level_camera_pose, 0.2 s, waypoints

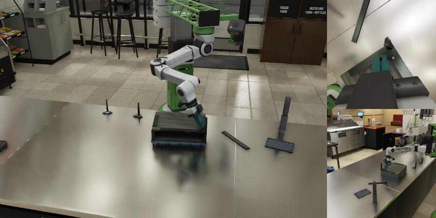R 206 856 1503, 42 90 -8, -46 14 -88, 6. Base. Camera 965, 0 45 89, 100 1 0
R552714626542590492454514412006 B500500500

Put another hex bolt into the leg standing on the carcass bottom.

R552713626542590492454514412000
